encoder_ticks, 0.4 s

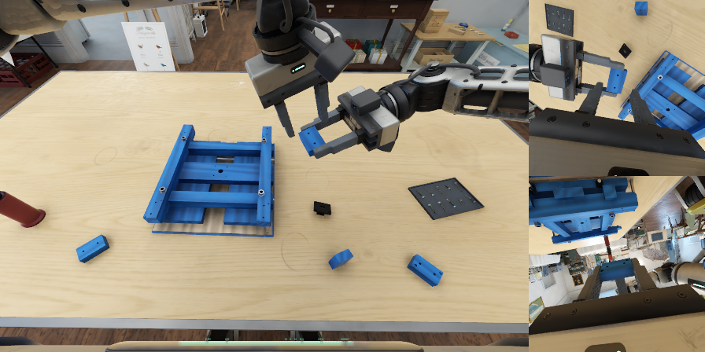R joints 98 55 -114 100 -11 57 81, 398 -90 202, -24 91 -35, -97 -25 0, 50. L joints 103 16 -87 100 -80 75 -80, 396 -68 246, 9 -33 -94, -24 91 -34, 49. Torso joints 352. Base. Head 0 52. Camera 115 0 458, 61 0 -79, 0 -100 0
3164,2670,748,3183,1923,2698,2970,50,3225,2229,1060,3184,1143,2901,1136,49,352,0,0,2048,2049,2640

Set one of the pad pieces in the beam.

3161,2667,750,3184,1924,2691,2967,40,3224,2229,1060,3185,1143,2901,1136,49,352,0,0,2048,2049,2640
